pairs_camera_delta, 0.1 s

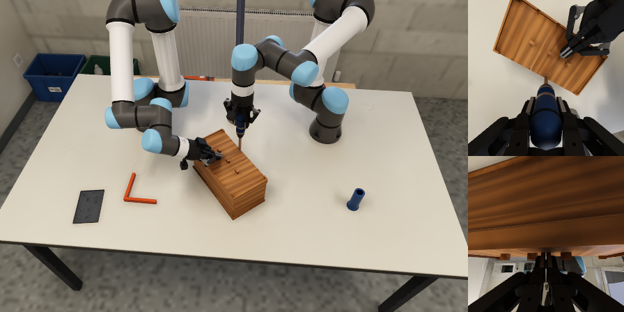R -69 -1 1315, 74 18 65, -35 -73 59, 2. L 26 -125 1238, -2 62 78, -90 -36 26, 34. Camera 1197, 0 -63 -78

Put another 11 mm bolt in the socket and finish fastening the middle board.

R: position x=+0 y=+0 z=+1 rotation rx=+0.0 ry=-0.1 rz=+0.1 grip=-1 | L: position x=-1 y=-4 z=-5 rotation rx=+0.0 ry=+0.0 rz=+0.0 grip=-10
